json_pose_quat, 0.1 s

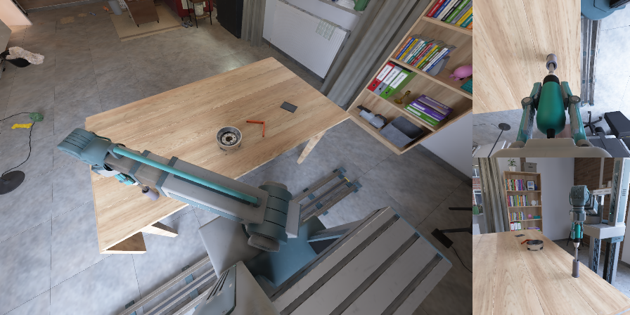R 465 387 252, 1 -1 -100, -99 11 -1, 34. Base. Camera 14 136 844, 45 -26 -85, -50 -87 0
{"arm": {"position": [0.465, 0.387, 0.252], "rotation": [0.000, -0.666, 0.746, -0.004], "gripper": 0.034}, "base": [0.000, 0.000, 0.000]}

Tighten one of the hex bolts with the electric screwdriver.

{"arm": {"position": [0.468, 0.367, 0.273], "rotation": [-0.001, -0.666, 0.746, -0.004], "gripper": 0.000}}
